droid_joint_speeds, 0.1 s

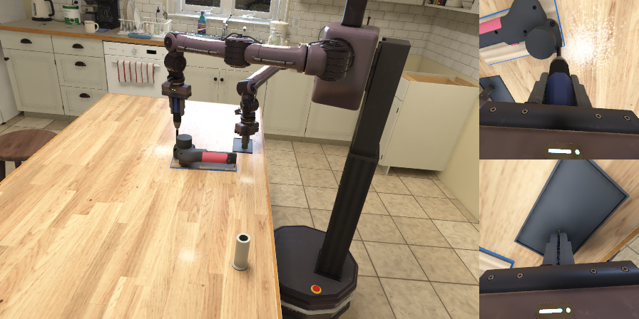R joints 67 17 -102 85 -69 -20 7, 409 -31 15, 0 1 -100, -51 -86 0, 2. L joints 89 12 -95 31 -84 9 24, 653 179 205, 1 -10 -100, 100 8 0, 33. Torso joints 774. Base. Camera -26 1327 725, 28 -83 -48, -93 -36 9

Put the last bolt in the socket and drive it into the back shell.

[0.00, 0.00, 0.00, 0.00, 0.00, 0.01, -0.01, 1.00, 0.00, -0.02, -0.01, -0.04, 0.00, 0.01, -0.01, 1.00, -0.001, 0.000, 0.000, 0.00]
